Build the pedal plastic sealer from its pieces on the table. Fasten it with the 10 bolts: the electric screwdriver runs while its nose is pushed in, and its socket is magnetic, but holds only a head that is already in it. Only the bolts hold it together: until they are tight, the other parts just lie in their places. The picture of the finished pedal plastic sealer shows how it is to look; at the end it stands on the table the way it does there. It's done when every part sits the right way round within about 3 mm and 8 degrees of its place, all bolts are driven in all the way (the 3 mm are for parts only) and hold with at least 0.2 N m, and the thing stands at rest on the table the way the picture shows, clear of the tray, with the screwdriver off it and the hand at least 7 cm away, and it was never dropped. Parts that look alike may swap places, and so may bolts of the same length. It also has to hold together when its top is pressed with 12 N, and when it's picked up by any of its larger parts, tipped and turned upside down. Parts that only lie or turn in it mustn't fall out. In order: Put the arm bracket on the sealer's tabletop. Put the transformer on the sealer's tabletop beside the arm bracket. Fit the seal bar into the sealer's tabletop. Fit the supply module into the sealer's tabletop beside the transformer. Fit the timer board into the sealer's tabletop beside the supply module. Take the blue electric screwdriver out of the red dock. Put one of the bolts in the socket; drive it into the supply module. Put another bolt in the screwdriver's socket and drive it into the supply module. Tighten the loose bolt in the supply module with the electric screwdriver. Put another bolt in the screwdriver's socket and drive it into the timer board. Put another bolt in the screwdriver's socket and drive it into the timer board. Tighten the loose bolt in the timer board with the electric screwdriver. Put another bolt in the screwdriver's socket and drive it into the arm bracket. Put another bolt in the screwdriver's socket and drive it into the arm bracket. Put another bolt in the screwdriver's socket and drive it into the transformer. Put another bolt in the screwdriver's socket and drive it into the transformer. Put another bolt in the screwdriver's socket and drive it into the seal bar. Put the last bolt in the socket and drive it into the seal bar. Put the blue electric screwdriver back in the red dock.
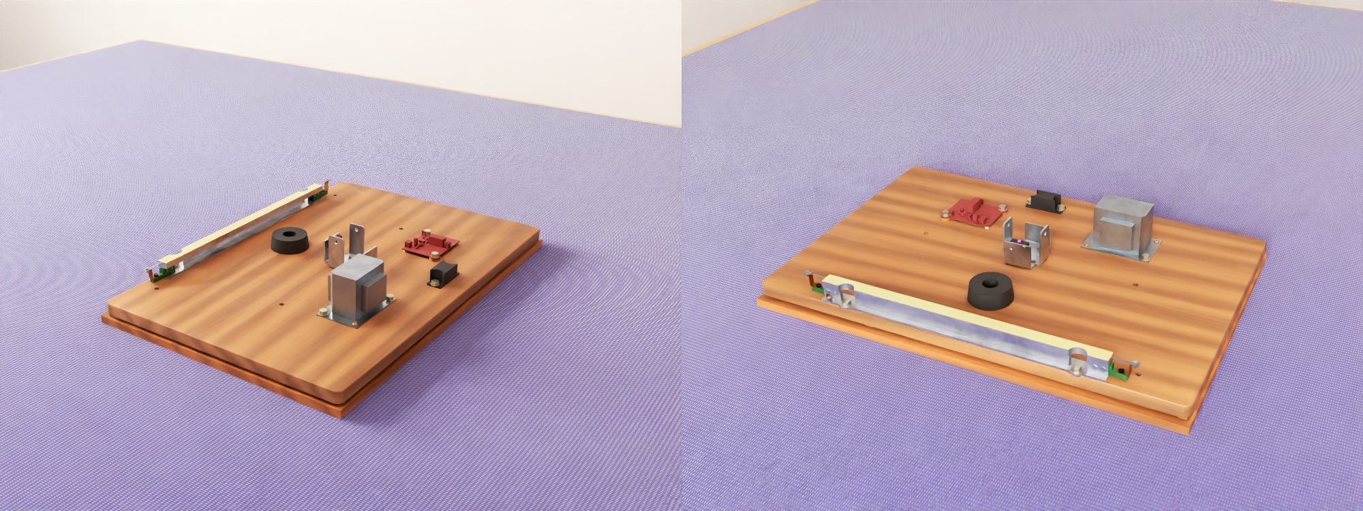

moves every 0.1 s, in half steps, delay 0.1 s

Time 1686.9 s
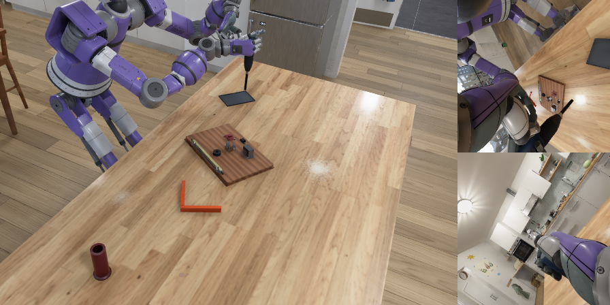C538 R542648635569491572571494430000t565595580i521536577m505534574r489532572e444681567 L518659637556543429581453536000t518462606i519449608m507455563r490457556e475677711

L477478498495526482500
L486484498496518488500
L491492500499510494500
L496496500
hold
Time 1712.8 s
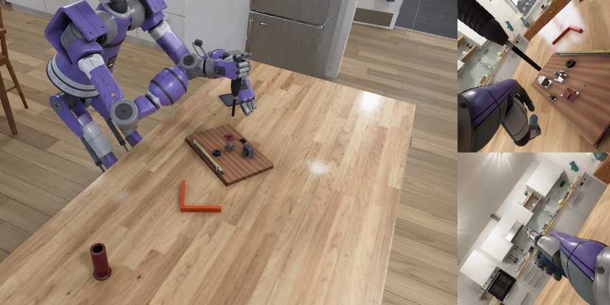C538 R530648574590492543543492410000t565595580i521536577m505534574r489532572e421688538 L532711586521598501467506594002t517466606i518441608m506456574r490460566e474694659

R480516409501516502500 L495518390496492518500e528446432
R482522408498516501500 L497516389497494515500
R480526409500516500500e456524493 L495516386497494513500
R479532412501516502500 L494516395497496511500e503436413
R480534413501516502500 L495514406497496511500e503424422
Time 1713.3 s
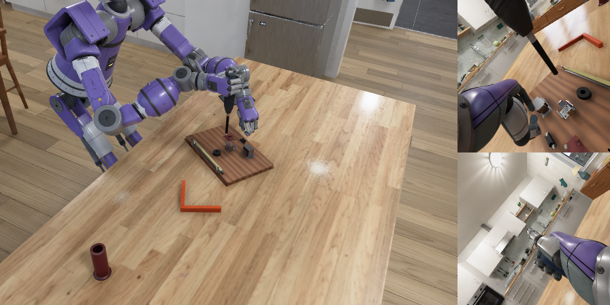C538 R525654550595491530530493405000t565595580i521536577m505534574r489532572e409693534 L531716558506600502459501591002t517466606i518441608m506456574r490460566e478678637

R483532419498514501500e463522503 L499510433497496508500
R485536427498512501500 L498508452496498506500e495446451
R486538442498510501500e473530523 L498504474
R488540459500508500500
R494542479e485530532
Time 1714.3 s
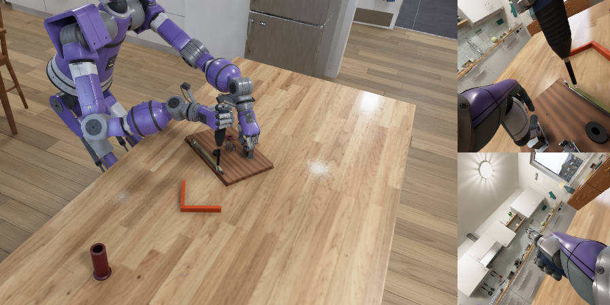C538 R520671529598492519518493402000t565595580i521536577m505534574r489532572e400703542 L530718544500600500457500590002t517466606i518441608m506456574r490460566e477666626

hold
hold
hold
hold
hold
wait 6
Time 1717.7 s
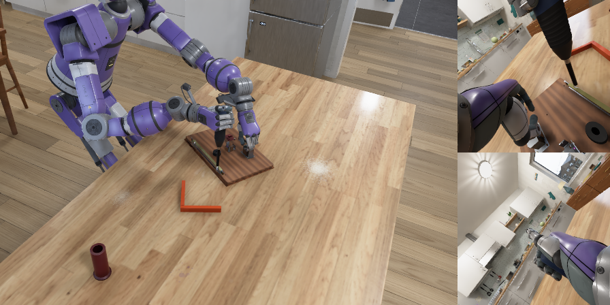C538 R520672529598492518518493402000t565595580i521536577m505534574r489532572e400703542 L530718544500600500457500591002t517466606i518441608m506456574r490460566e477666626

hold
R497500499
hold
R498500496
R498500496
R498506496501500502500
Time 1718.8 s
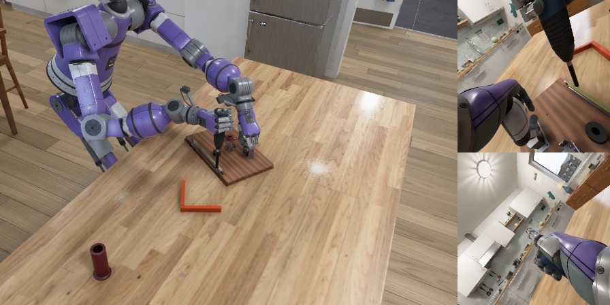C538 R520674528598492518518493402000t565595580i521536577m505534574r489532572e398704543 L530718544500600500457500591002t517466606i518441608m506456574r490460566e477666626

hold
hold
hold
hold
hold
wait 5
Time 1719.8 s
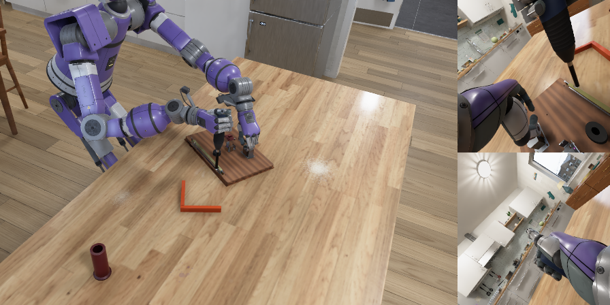C538 R520674528598492518518493402000t565595580i521536577m505534574r489532572e398704543 L530718544500600500457500591002t517466606i518441608m506456574r490460566e477666626

hold
hold
hold
hold
hold
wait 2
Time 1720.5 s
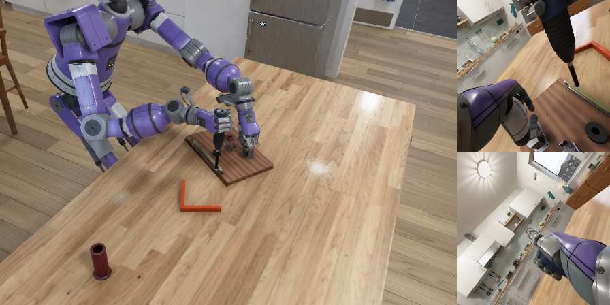C538 R520674528598492518518493402000t565595580i521536577m505534574r489532572e398704543 L530718544500600500457500591002t517466606i518441608m506456574r490460566e477666626

hold
hold
hold
hold
hold
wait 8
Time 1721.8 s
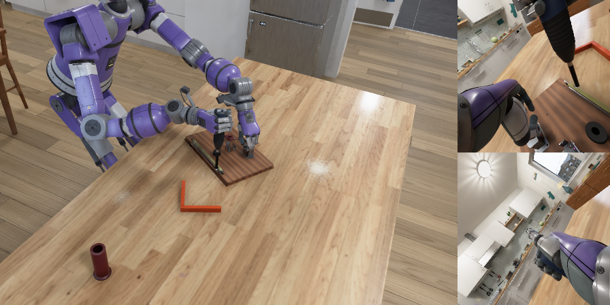C538 R520674528598492518518493402000t565595580i521536577m505534574r489532572e398704543 L530718544500600500457500591002t517466606i518441608m506456574r490460566e477666626

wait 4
R502500499
hold
R502500499
R500500500
hold
hold
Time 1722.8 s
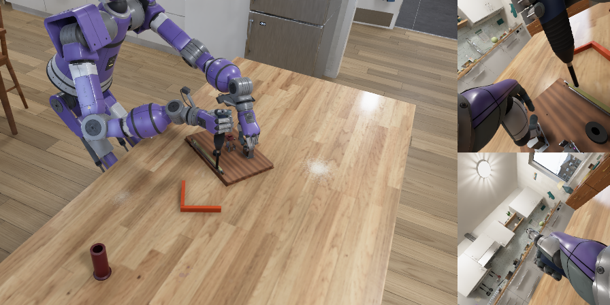C538 R520675528598492518518493402000t565595580i521536577m505534574r489532572e399704543 L530718544500600500457500591002t517466606i518441608m506456574r490460566e477666626

R499500503
R502500504
hold
R504498503
hold
R503498501
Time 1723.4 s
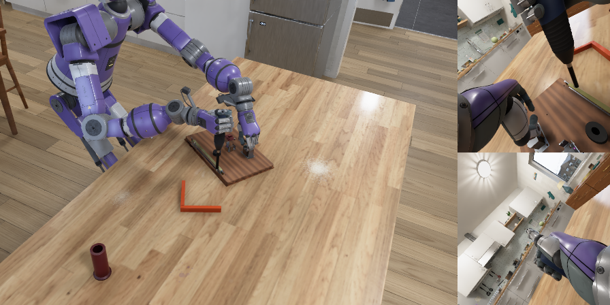C538 R521675528598492518518493402000t565595580i521536577m505534574r489532572e399704544 L530718544500600500457500591002t517466606i518441608m506456574r490460566e477666626

hold
hold
R500500500
R498500501
hold
R499500503
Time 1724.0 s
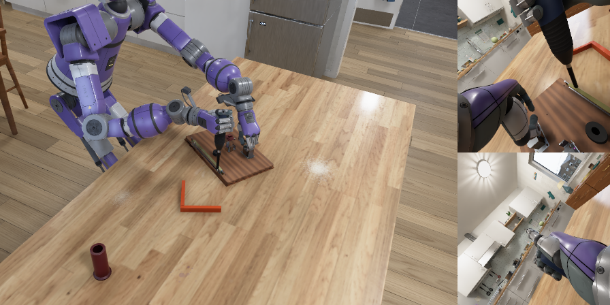C538 R521675528598492518518493402000t565595580i521536577m505534574r489532572e399704544 L530718544500600500457500591002t517466606i518441608m506456574r490460566e477666626

hold
hold
R501500497
hold
R499500498
R498500501
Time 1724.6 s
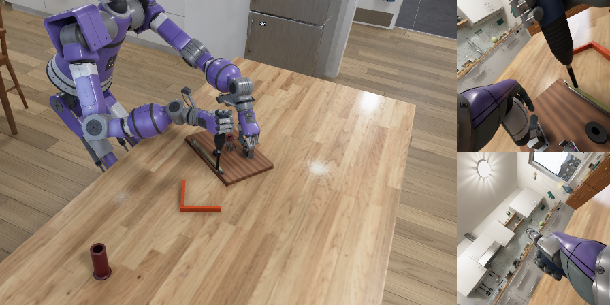C538 R521675528598492518518493402000t565595580i521536577m505534574r489532572e399705544 L530718544500600500457500591002t517466606i518441608m506456574r490460566e477666626

hold
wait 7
R500500500
R500502500e501506515
R500504500
R501504502
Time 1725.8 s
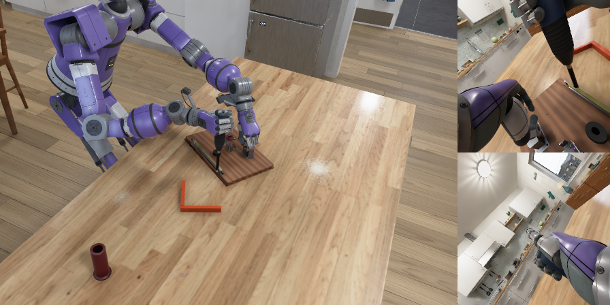C538 R521676528598492518518493402000t565595580i521536577m505534574r489532572e399706547 L530718544500600500457500591002t517466606i518441608m506456574r490460566e477666626

hold
R502502499500500500500
R502504499
R503506501
R501506502
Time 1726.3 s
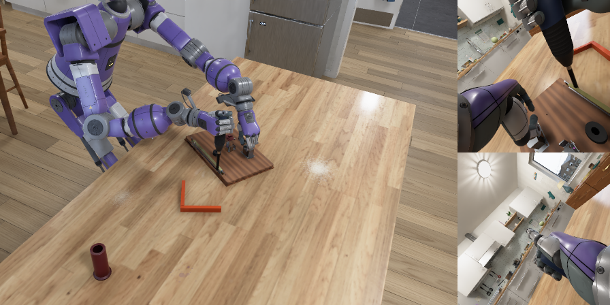C538 R521676528598492518518493402000t565595580i521536577m505534574r489532572e399706547 L530718544500600500457500591002t517466606i518441608m506456574r490460566e477666626

R501506502
R498506501
hold
hold
R499504498
R498506496
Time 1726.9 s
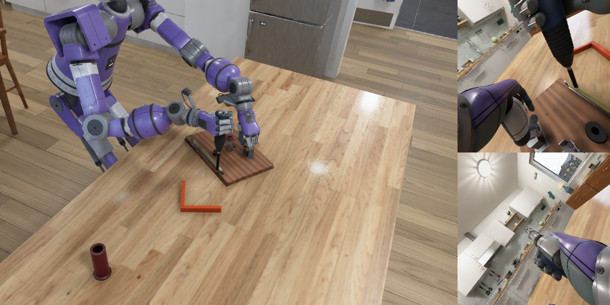C538 R521677529598492519518493402000t565595580i521536577m505534574r489532572e399706547 L530718544500600500457500591002t517466606i518441608m506456574r490460566e477666626

R500506496
hold
R504506498
hold
R503506501
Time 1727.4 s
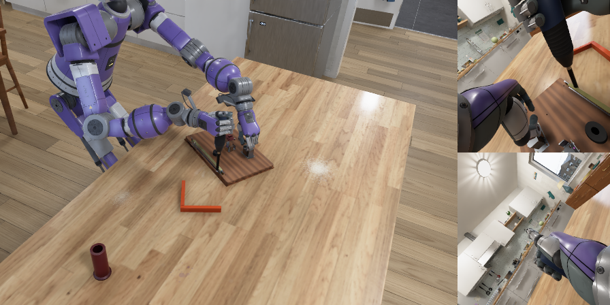C538 R521677528598492519518493402000t565595580i521536577m505534574r489532572e400706547 L530718544500600500457500591002t517466606i518441608m506456574r490460566e477666626

R501506502
R499506503
R498506501
hold
R499506498
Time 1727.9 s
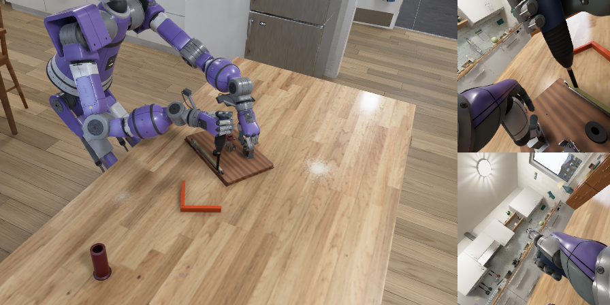C538 R521677529598492519518493402000t565595580i521536577m505534574r489532572e399706547 L530718544500600500457500591002t517466606i518441608m506456574r490460566e477666626

hold
R499508498
hold
R500510500
hold
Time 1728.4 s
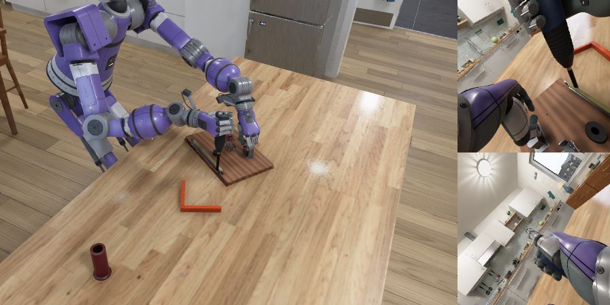C538 R521677529598492519518493402000t565595580i521536577m505534574r489532572e399706548 L530718544500600500457500591002t517466606i518441608m506456574r490460566e477666626

hold
hold
R500508500
hold
hold
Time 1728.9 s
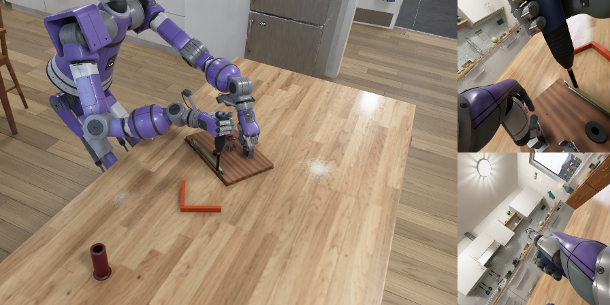C538 R521678529598492519518493402000t565595580i521536577m505534574r489532572e399706548 L530718544500600500457500591002t517466606i518441608m506456574r490460566e477666626

hold
hold
hold
hold
hold
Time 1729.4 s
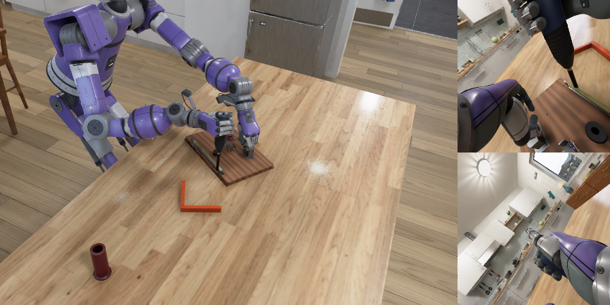C538 R521678529598492519518493402000t565595580i521536577m505534574r489532572e399706548 L530718544500600500457500591002t517466606i518441608m506456574r490460566e477666626

hold
hold
hold
Rm500503493
Ri500502492r500502494
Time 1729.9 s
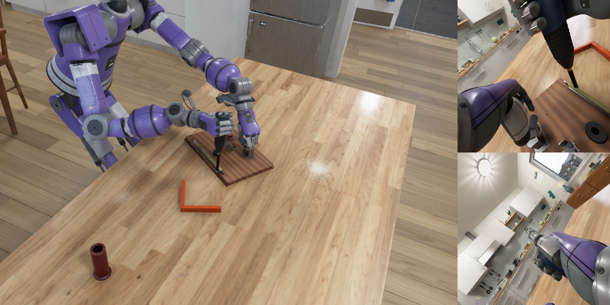C538 R521678529598492519518493402000t565595580i521536577m505534574r489531572e399706548 L530718544500600500457500591002t517466606i518441608m506456574r490460566e477666626

hold
hold
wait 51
L500496500
R499504498 L498488501e510498511
R499500498 L497476504
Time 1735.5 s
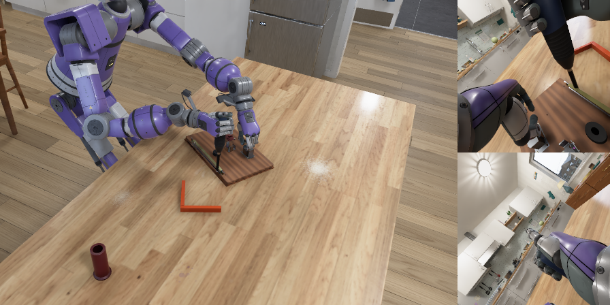C538 R521678529598492519518493402000t565595580i521536576m505533574r489531572e399706548 L530717544500600500458500591002t517466606i518441608m506456574r490460566e478666627

R502494499 L497464508e522492525
R502488499 L494450514500502500500
R500478500 L486436525500504500500e534492550
R498462501 L476426537501508502500
R499452503 L470424547501510502500
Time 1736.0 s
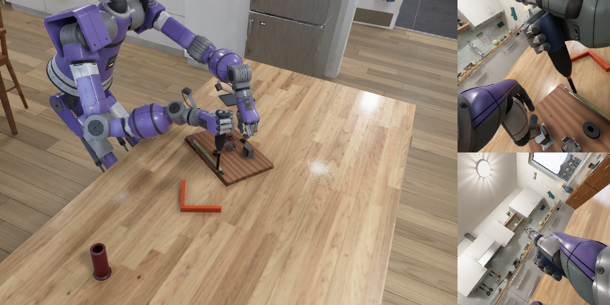C538 R521673528598491518518493402000t565595580i521536576m505533574r489531571e400705546 L527703549501600500460500592002t517466606i518441608m506456574r490460566e485665638

R501448502 L466424549501512502500
R501444502 L463422550501512502500
R498440501 L460422554501512502500
R498438501e516474469 L460424559499512503500
R495440503 L459436564501514502500
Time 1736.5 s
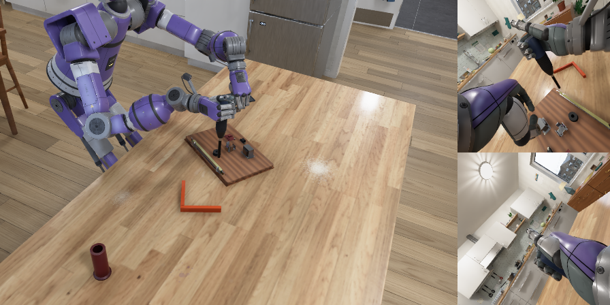C538 R521659529598491518518493402000t565595580i521536576m505533574r489531571e404700540 L517683563501600500470500595002t517466606i518441608m506456574r490460566e491664652

R492442502 L456446567501516502500
R480452508499496503500e494478471 L450464573501516502500e510500564
R460468518499494503500 L446482579501518502500
R440480524498492501500e454496472 L448494578501518502500
R431488528500490500500 L453498571501516502500
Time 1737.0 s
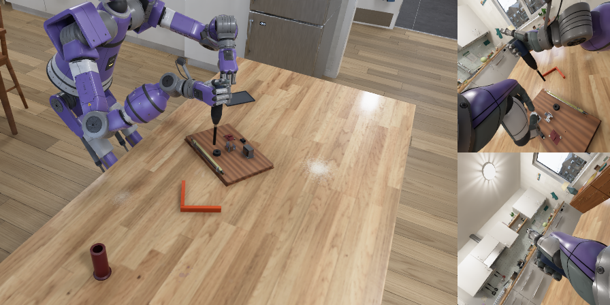C538 R513649532597491522521493403000t565595580i521536576m505533574r489531571e400697534 L505675582501600500484500599002t517466606i518441608m506456574r490460566e493665669

R439492525500490500500e443498477 L463500555501512502500
R454494519 L474498538501508502500
R472498512499496503500 L486500521
L495500507501502502500
hold
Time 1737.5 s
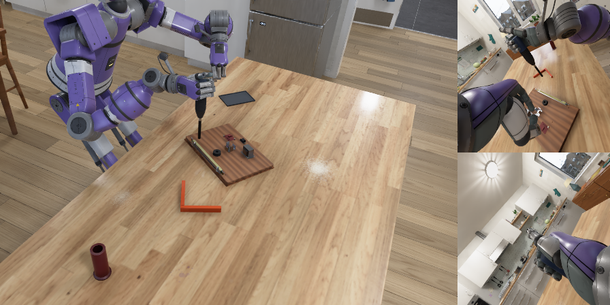C538 R503648537596492527526493404000t565595580i521536576m505533574r489531571e391697531 L498675591500600500490500599002t517466606i518441608m506456574r490460566e492667676

hold
hold
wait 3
B501497500
B502491500
B503483500
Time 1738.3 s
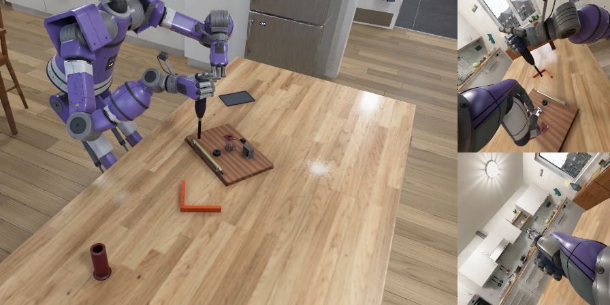C538 R503648536596492527526493404000t565595580i521536576m505533574r489531571e391697530 L498675590500600500490500600002t517466606i518441608m506456574r490460566e492667675

B505476500
L499500498 B506470500
B506468499
B506466499
B507468500
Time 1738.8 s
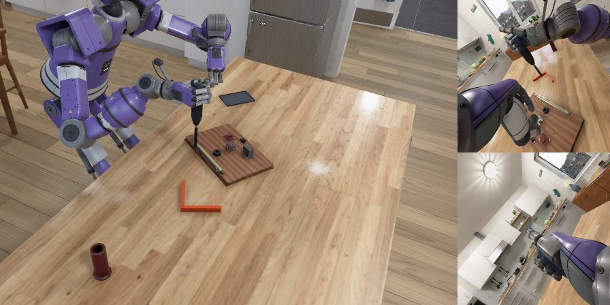C538 R499648522596492527526493404000t565595580i521536576m505533574r489531571e387697515 L495675576500600500490500600002t517466606i518441608m506456574r490460566e489667660

B506472500
B504478500
B503485500
hold
B500499500
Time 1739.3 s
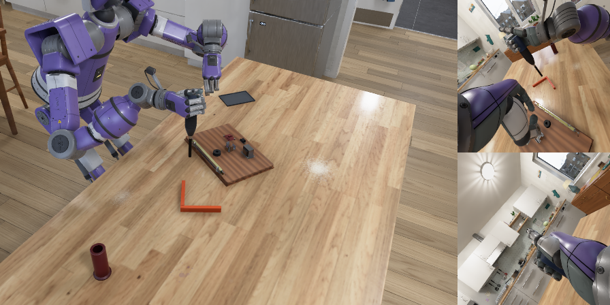C538 R496648510596491527526493404000t565595580i521536576m505533574r489531571e385697505 L492675564500600501490499600002t517466606i518441608m506456574r490460566e486667650

R503498505 B500500500
B500498500
B501496500
B501495500
B501494500
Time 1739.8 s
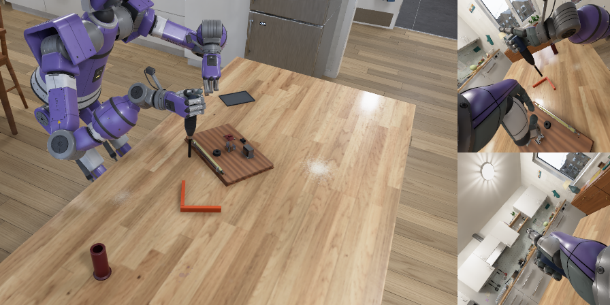C538 R496648509596491527526493404000t565595580i521536576m505533574r489531571e385697504 L492675564500600501490500600002t517466606i518441608m506456574r490460566e486667649

B501493499
B502492499
B502492500
B502492500
B502491500
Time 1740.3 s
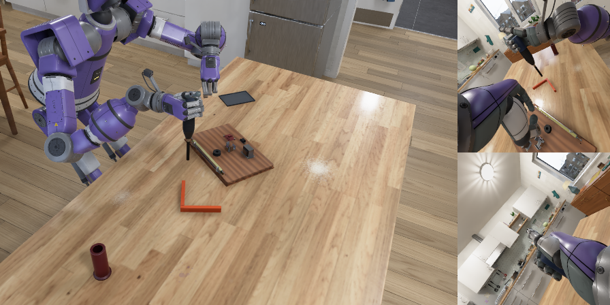C538 R496648505596492527526493404000t565595580i521536576m505533574r489531571e384697500 L492675560500600501490499600002t517466606i518441608m506456574r490460566e485667645

B502490500
B502489500
B502489500
B502489500
B502489500
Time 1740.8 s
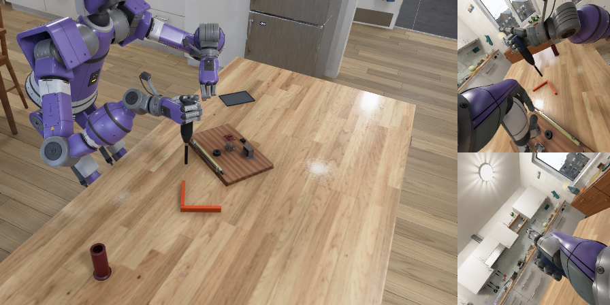C538 R494648500596491527526493404000t565595580i521536576m505533574r489531571e383697495 L490675554500600501490499600002t517466606i518441608m506456574r490460566e484667639

B502490500
B502490500
B502489500
B502489500
B502490500
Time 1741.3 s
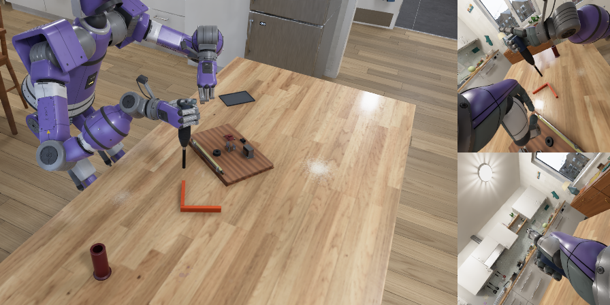C538 R493648495596492527526493404000t565595580i521536576m505533574r489531571e381697489 L489675549500600500490500600002t517466606i518441608m506456574r490460566e483667634

B502491500
B502491500
B502491500
B502492500
B501493500
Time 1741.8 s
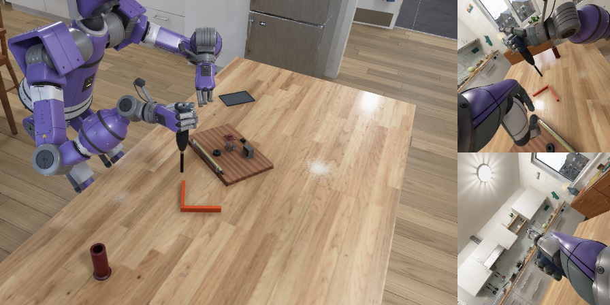C538 R492648490596492527526493404000t565595580i521536576m505533574r489531571e380697485 L488675544500600501490499600002t517466606i518441608m506456574r490460566e482667629

B501494500
B501495500
B501496500
B501497500
hold
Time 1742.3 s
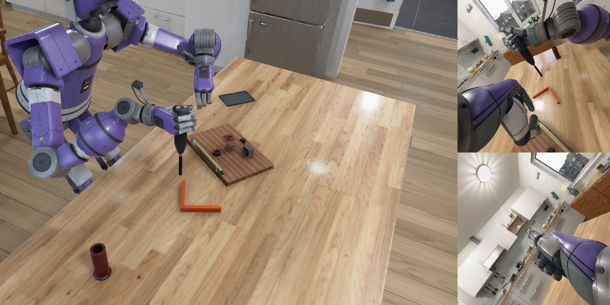C538 R491648487596492527526493404000t565595580i521536576m505533574r489531571e380697482 L487675541500600501490499600002t517466606i518441608m506456574r490460566e481667627

hold
hold
hold
hold
hold
hold
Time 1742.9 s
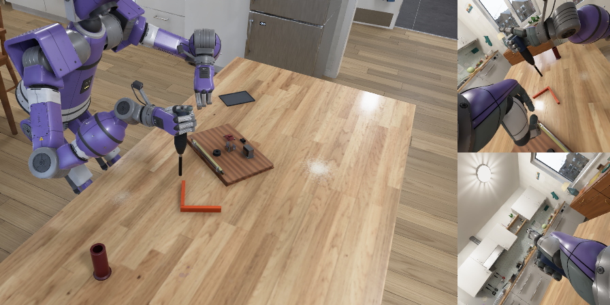C538 R491648487596491527526493404000t565595580i521536576m505533574r489531571e380697482 L487675541500600501490499600002t517466606i518441608m506456574r490460566e481667627

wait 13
B500502500
B499503500
B499504500
B499504500
B500503500
B500503500
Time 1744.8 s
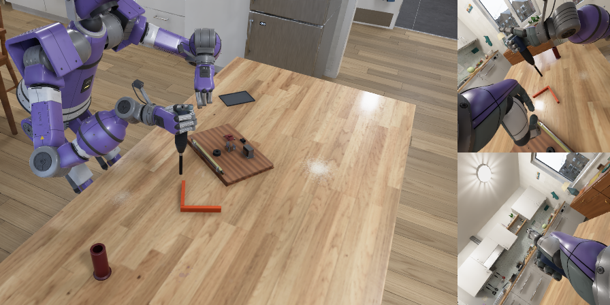C538 R491648489596491527526493404000t565595580i521536576m505533574r489531571e380697484 L488675543500600501490500600002t517466606i518441608m506456574r490460566e481667629

B499503500
B499504500
B499504500
B499504500
B499504500
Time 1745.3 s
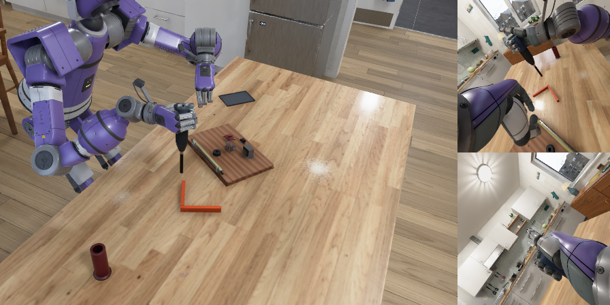C538 R492648491596491527526493404000t565595580i521536576m505533574r489531571e381697486 L488675545500600500490500600002t517466606i518441608m506456574r490460566e482667630

B499505500
B499505500
B499504500
B499504500
B499504500
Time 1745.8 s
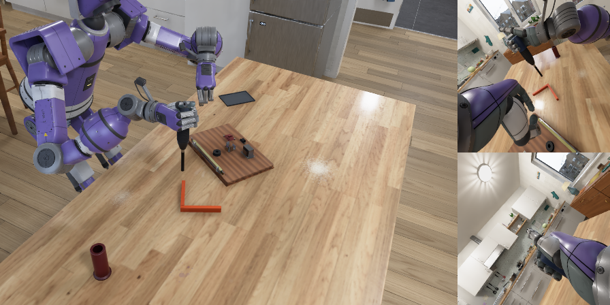C538 R492648493596492527526493404000t565595580i521536576m505533574r489531571e381697488 L489675547500600500490500600002t517466606i518441608m506456574r490460566e482667633

B499505500
B499505500
B499506500
B499506500
B499506500
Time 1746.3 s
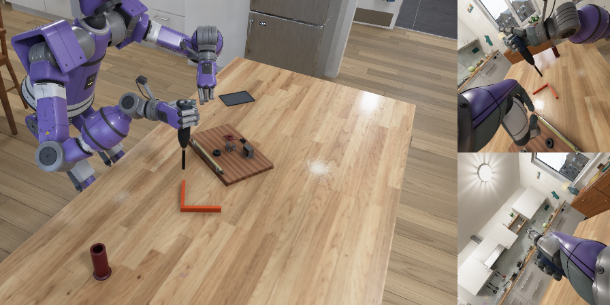C538 R493648495596491527526493404000t565595580i521536576m505533574r489531571e382697491 L489675550500600501490499600002t517466606i518441608m506456574r490460566e483667636

B499505500
B499505500
B499505500
B499505500
B499505500
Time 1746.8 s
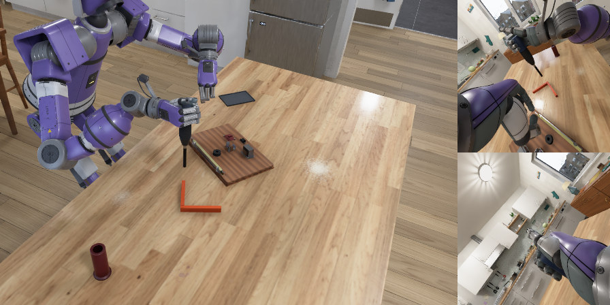C538 R494648498596491527526493404000t565595580i521536576m505533574r489531571e382697493 L490675552500600501490499600002t517466606i518441608m506456574r490460566e484667638

B499505500
B499506500
B499506500
B499506500
B499505500
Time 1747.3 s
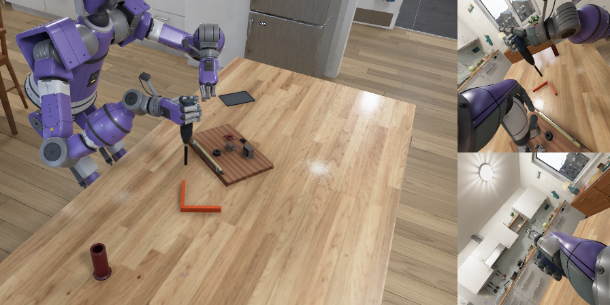C538 R494648501596492527526493404000t565595580i521536576m505533574r489531571e383697496 L490675555500600500490500600002t517466606i518441608m506456574r490460566e484667641

B499505500
B500500500
hold
hold
hold
